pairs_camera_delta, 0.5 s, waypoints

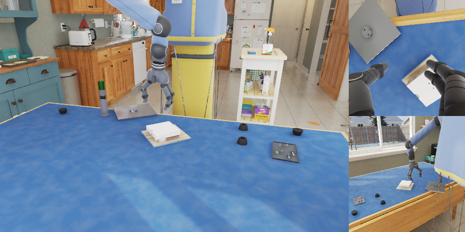R -90 -69 1219, -9 85 52, 92 27 -28, 95, tips 0 -59 176, 15 58 178, -15 58 178. Base. Camera 522, 0 -93 -38

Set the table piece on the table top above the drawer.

position x=+29 y=+34 z=-70 rotation rx=-4.5 ry=-25.8 rz=-17.1 grip=+57 thumb thumb_x=+0 thumb_y=-31 thumb_z=+1 index index_x=+0 index_y=+31 index_z=+0 middle middle_x=+0 middle_y=+31 middle_z=+0 | base forward=+0 left=+0 turn_left=+0.0
